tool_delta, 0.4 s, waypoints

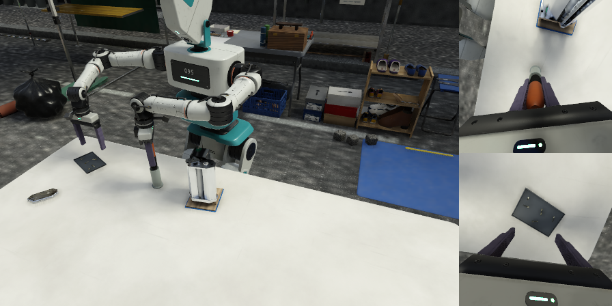R -665 811 1236, 0 100 0, -93 0 38, 110. L -329 754 1023, 0 100 -1, 13 -1 -99, 29. Base. Camera 887, -1 58 82, 100 2 0

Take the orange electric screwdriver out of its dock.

R509502500500500500460 L500500487500500500490 B500500500
